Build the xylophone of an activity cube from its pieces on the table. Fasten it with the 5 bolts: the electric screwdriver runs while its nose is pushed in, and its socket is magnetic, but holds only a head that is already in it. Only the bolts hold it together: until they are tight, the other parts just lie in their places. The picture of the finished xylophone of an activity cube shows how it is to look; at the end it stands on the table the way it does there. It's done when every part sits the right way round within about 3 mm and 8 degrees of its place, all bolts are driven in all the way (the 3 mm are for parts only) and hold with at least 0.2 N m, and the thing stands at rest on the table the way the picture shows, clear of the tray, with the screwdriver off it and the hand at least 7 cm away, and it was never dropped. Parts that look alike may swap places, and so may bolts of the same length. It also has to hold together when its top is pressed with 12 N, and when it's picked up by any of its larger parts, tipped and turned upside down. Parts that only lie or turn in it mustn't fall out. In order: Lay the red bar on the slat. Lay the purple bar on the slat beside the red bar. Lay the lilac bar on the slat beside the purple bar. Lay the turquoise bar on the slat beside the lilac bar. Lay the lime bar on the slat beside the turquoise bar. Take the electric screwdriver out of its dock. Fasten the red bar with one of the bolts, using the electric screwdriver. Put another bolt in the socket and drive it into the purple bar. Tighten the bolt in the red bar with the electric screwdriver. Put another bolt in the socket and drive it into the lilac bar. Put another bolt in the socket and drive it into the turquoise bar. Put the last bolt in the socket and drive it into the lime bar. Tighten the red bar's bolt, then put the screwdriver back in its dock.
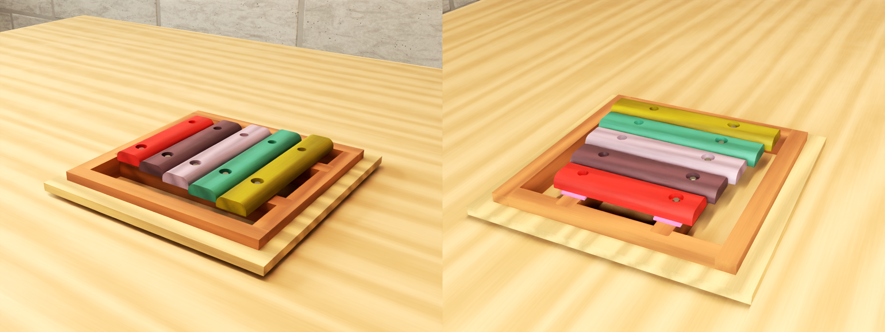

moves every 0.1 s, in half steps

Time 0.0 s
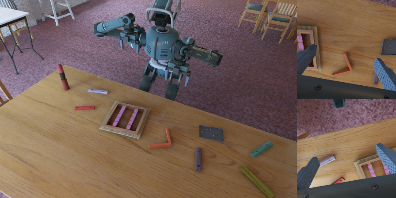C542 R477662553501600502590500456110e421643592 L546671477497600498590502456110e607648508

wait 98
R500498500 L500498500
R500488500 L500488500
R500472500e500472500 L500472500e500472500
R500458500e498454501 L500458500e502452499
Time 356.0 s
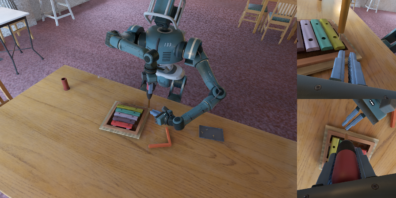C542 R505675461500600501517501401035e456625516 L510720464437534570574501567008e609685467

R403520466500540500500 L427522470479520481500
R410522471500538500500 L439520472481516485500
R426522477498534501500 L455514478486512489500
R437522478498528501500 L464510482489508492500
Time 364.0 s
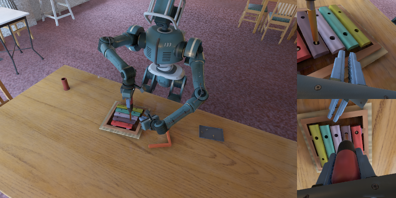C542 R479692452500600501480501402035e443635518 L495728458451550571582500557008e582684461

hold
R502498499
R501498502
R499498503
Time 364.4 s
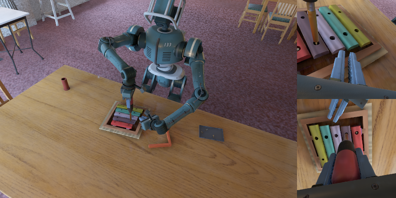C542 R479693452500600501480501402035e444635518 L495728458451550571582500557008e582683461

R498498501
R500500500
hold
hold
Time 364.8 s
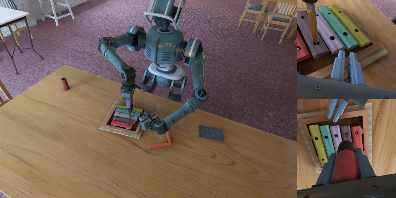C542 R479693452500600501480501402035e444635518 L495728458451550571582500557008e582684461

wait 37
L500502500
R500500500 L499508503
R499502498 L501514506
R500504500e503496501 L501514506
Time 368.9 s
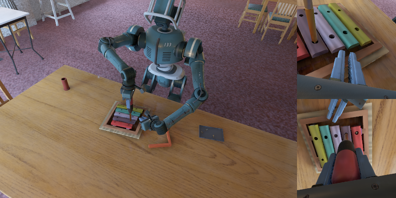C542 R479694452500600501480501402035e444636518 L495730459451550571582499557008e582684462

R500504500 L501510502
R500504500 L500506500
R500504500 L498504501
R500506500
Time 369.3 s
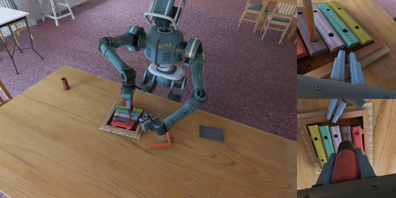C542 R479694452500600501480501402035e444635518 L495731459451550571582500557008e582685462

R500508500 L500504500
R500512500
R500512500
R500512500
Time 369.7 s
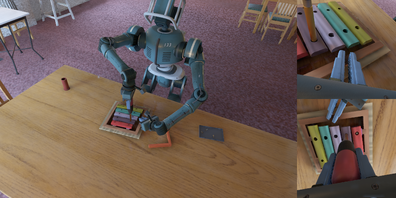C542 R479695452500600501480501402035e444636518 L495731459450549571582500557008e582685462

hold
hold
hold
hold
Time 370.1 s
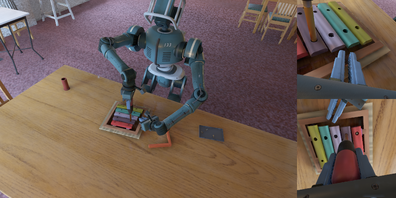C542 R479695452500600501480501402035e444636518 L495731459450549571582500557008e582686462

R500510500
hold
hold
hold
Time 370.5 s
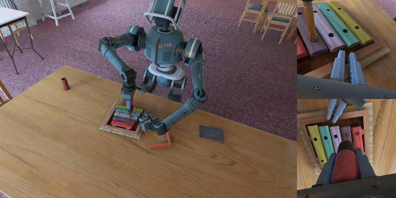C542 R479695452500600501480500402035e444636518 L495731459450549571582500557008e582686462

hold
R498510501
hold
R500512500
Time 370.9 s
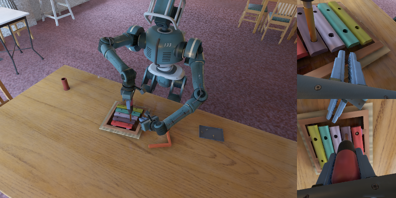C542 R479696452500600500480500402035e444636518 L495731459450549571582500557008e582686462

hold
R500510500
hold
hold
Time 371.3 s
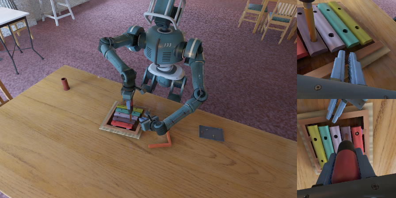C542 R479696452500600500480500402035e444636518 L495731459450549571582500557008e582686462

hold
hold
hold
hold
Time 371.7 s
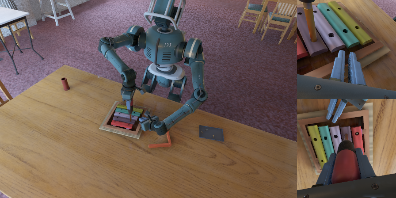C542 R479696452500600500480500402035e444636518 L495731459450549571582500557008e582686462

R500510500
hold
hold
hold
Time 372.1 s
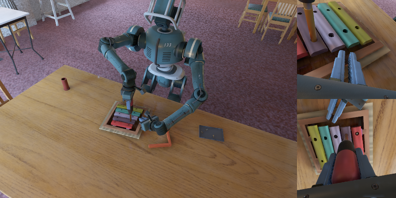C542 R479696452500600500480500402035e444636518 L495731459450549571582500557008e582686462

R500510500
R498510501
hold
R498512501
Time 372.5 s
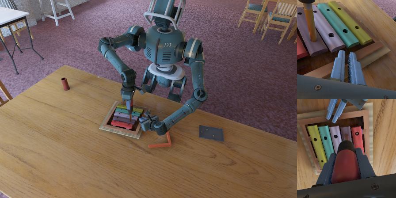C542 R479696452500600500480500402035e444636518 L495731459450549571582500557008e582686462

hold
hold
R500510500
hold
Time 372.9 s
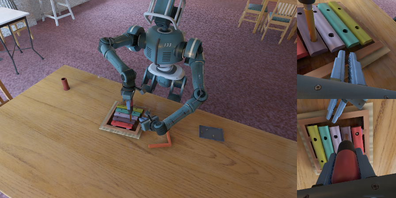C542 R479696452500600500480500402035e444636518 L495731459450549571582500557008e582686462

hold
hold
hold
hold
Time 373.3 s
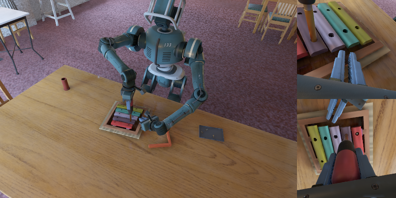C542 R479696452500600500480500402035e444636518 L495731459450549571582500557008e582686462

hold
R500512500
hold
hold
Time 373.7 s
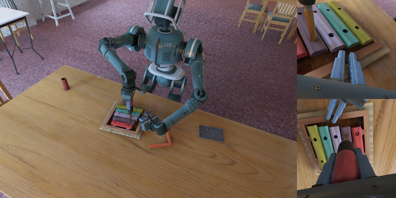C542 R479696452500600500480500402035e444636517 L495731459450549571582500557008e582686462

hold
hold
hold
hold
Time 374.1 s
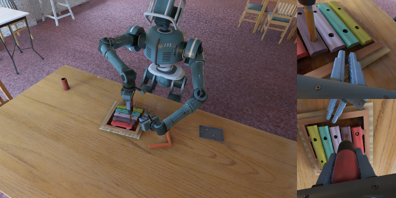C542 R479697452500600500480500402035e444636517 L495731459450549571582500557008e582686462

hold
hold
R500512500
hold
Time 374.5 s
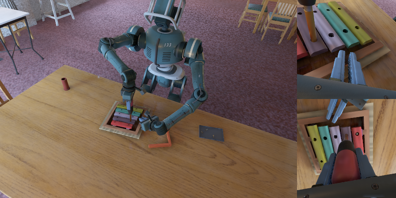C542 R479697452500600500480500402035e444636517 L495731459450549571582500557008e582686462

hold
hold
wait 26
R500510500
R500506500
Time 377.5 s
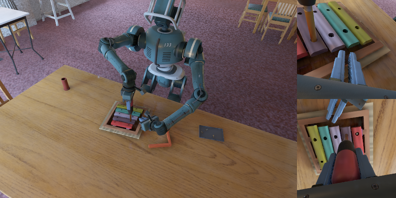C542 R479697452500600500480500402035e444636517 L495731459450549571582500557008e582686462

R500502500
R500498500
R500496500
R500494500
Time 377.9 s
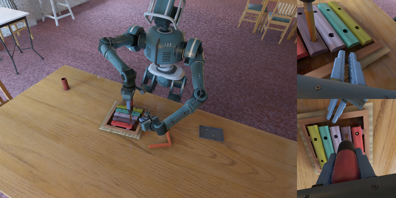C542 R479696452500600501480501402035e444636518 L495731459450549571582500557008e582686462

R500488500
R500482500
R498472501 L501498502
R500466500 L500484500
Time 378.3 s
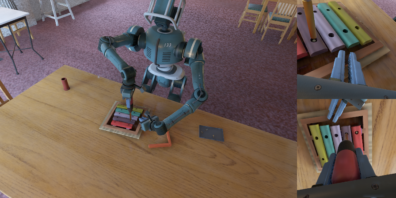C542 R479692452500600501480501402035e444635518 L495731459451550571582499557008e582685462

R500460500 L504470498497500499500
R502460499 L512464496
R502466499 L526470494496500500500e530476492
R500476500 L542476490491502500500
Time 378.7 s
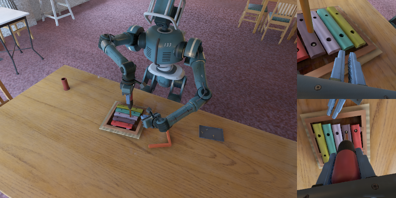C542 R479684452500600501480501402035e445631518 L499724458451552570582501557008e586682461

R500486500 L562482485480502501500
R500492500 L581490479469504500500
L598496476459506498500
L607502473453508496500
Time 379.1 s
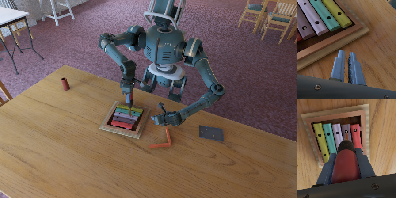C542 R479683452500600501480501402035e445630518 L517722453453568556584514553008e604675461

L612504469451510495500
L615506467450512494500e593456530
L612506469451514491500
L614504468450514489500
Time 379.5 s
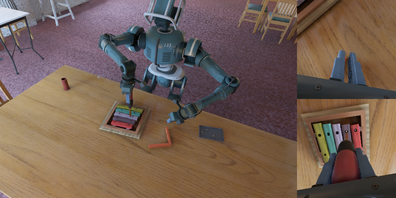C542 R479683452500600501480501402035e445631519 L541723447461587531589527537008e624667468

L614502468452516488500
R501498502 L612504469453516486500
L612504469453516483500
L614502468455516482500
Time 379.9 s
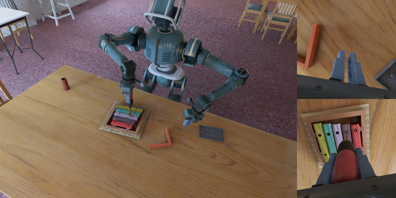C542 R479683452500600501480501402035e445630519 L566724440473596501595526516008e639660480

L616502464456516479500
L615502463457516477500
L612502464459516476500
L603502469462516477500
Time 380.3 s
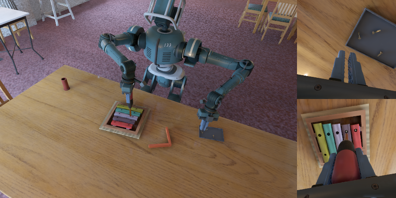C542 R479683452500600501480501402035e445630519 L587725433486596477599514500008e650655493

L589506476470514479500
L575508480479508486500
L562512485487504491500
L542516490
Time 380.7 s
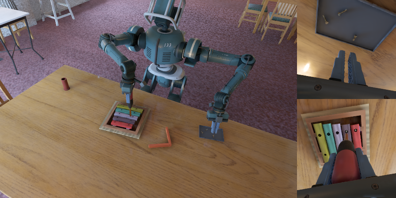C542 R479683452500600501480501402035e445630519 L605727428495592460600502491008e654650502

R500498500 L525522496
L510524497
L500520500
L498512501
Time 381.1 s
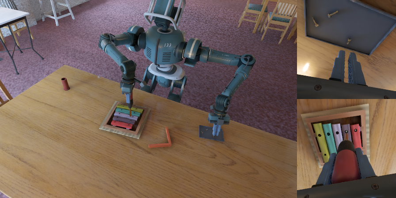C542 R479683452500600501480501402035e445630519 L607732428495592460600502491008e654650502

hold
hold
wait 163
R500498500500502500500 L500496500
R498498496500516500500 L502484499
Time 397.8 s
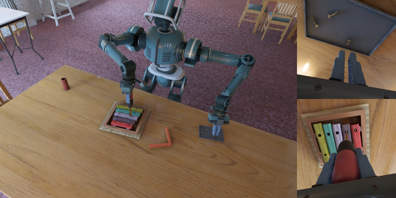C542 R479683452500600501478501402035e445630519 L607731428495592461600502492008e654650501

R496500493500532500500 L500468500
R498500492500544500500 L493458504499502498500
R498500492500552500500 L483458506499506498500
R498500492500556500500 L466460508496512497500
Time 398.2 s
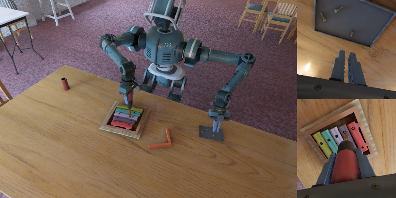C542 R478684451500600501447501415035e447631518 L605723429494591460599501489008e655649503

R499500494498558501500 L446464513495518494500
R499500494498556501500 L428470518492532488500
R498498492499556498500e508490498 L418476523487544484500
R498498492499556498500 L412484526487550482500
